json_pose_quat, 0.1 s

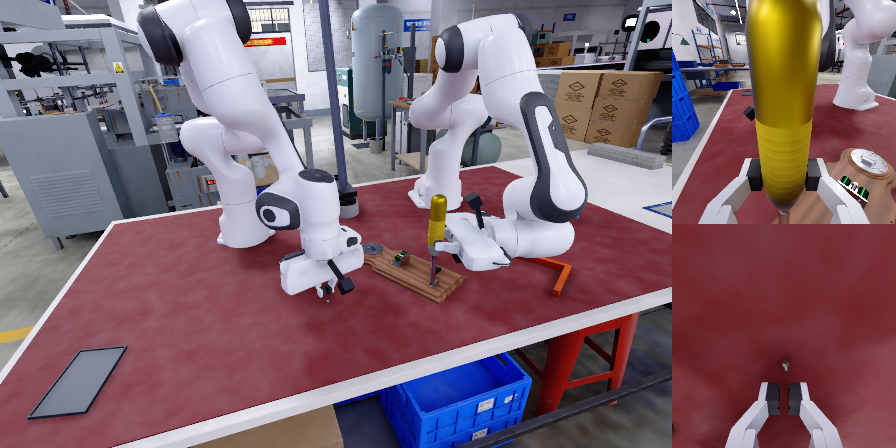R 462 -192 30, 0 0 -100, 27 -96 0, 7. L 523 56 144, -26 -96 4, -97 26 0, 33. Camera 1099 -320 519, -87 22 -44, 28 96 -6
{"right": {"position": [0.462, -0.192, 0.030], "rotation": [0.001, 0.991, 0.137, -0.001], "gripper": 0.007}, "left": {"position": [0.523, 0.056, 0.144], "rotation": [0.573, 0.421, -0.550, 0.439], "gripper": 0.033}}

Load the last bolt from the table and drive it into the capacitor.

{"right": {"position": [0.462, -0.192, 0.028], "gripper": 0.009}, "left": {"gripper": 0.000}}
